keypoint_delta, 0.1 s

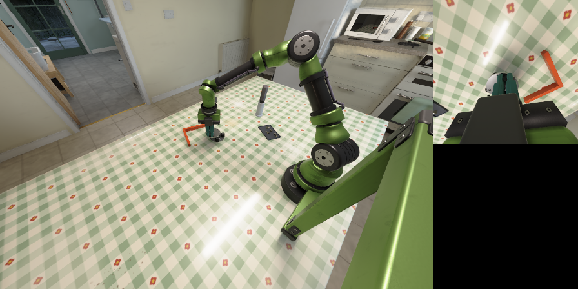R -32 473 526, 0 100 0, -100 0 6, 8. Camera 547, 0 73 69, 100 0 0

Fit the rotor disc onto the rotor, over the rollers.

R501500502492500500508500500
